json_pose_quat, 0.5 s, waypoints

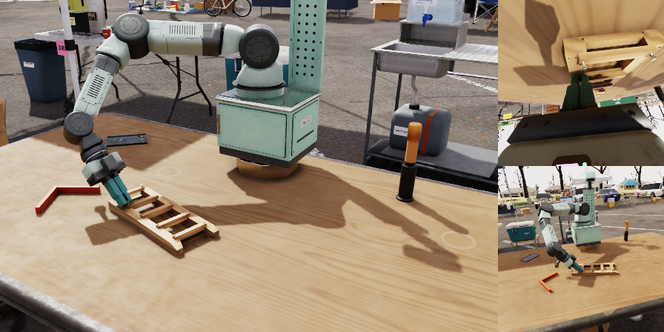R 468 -164 43, 3 65 -76, -99 10 4, 6. Camera 1232 675 616, -78 -47 -40, -52 86 0
{"arm": {"position": [0.468, -0.164, 0.043], "rotation": [0.246, -0.624, 0.699, 0.248], "gripper": 0.006}}

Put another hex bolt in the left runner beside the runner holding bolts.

{"arm": {"gripper": 0.021}}
